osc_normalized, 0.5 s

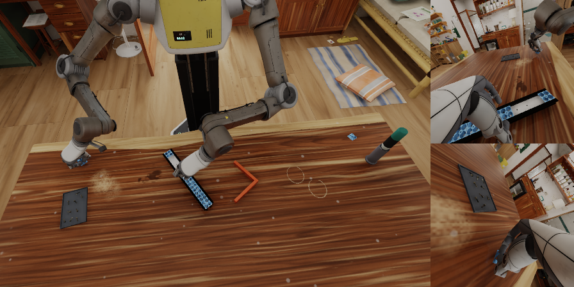R 430 -546 27, -29 -19 -94, 60 -80 -3, 0, tips 18 41 123, 20 59 124, 7 49 68, -11 47 60. L 545 -85 73, -28 -18 -94, -54 84 0, 24, tips 15 -23 122, 17 -79 124, 7 -47 80, -11 -44 71. Base. Camera 975 4 869, -56 4 -83, 10 99 -2

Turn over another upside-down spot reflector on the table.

[0.041, -0.042, -0.012, -0.176, 0.219, 0.006, 1.00, 0.000, 0.000, 0.000, 0.000, 0.000, 0.000, 0.000, 0.000, 0.000, 0.000, 0.000, 0.000, 0.000, 0.000, 0.000, 0.000, 0.000, 0.000, 0.53, 0.000, 0.000, 0.000, 0.000, 0.000, 0.000, 0.000, 0.000, 0.000, 0.000, 0.000, 0.000, 0.000, 0.000, 0.000]
